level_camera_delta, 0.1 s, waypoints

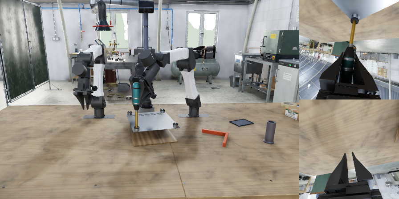R -328 363 1133, -2 93 -37, 100 0 -5, 18. L -54 296 984, -49 62 -62, 79 1 -61, 33. Camera 502, 0 27 96, 100 0 0

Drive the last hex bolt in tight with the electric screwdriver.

R501500499500498500501 L500499500500500500490
